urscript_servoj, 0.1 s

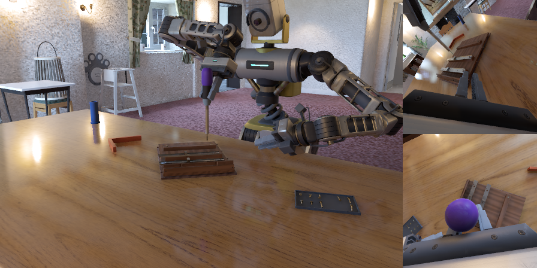R joints 117 12 -98 101 86 -88 100, 454 3 991, 49 -9 -86, -19 -98 0, 29. L joints 28 57 -32 98 127 -70 53, 412 174 852, -1 -93 -38, -65 29 -70, 10. Torso joints 312. Base. Camera 1312 636 1151, -77 -59 -26, -61 79 0
servoj([2.0400, 0.2008, -1.7061, 1.7659, 1.4942, -1.5343, 1.7447]) # right
rq_move(188) # right
servoj([0.4811, 1.0019, -0.5642, 1.7137, 2.2112, -1.2213, 0.9328]) # left
rq_move(233) # left
set_torso([0.312])
set_base([0.000, 0.000, 0.0000])

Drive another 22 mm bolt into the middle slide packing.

servoj([2.0089, 0.3070, -1.7340, 1.7726, 1.4489, -1.5013, 1.6539]) # right
rq_move(255) # right
servoj([0.4925, 1.0225, -0.5310, 1.7066, 2.1270, -1.2861, 0.6898]) # left
rq_move(232) # left
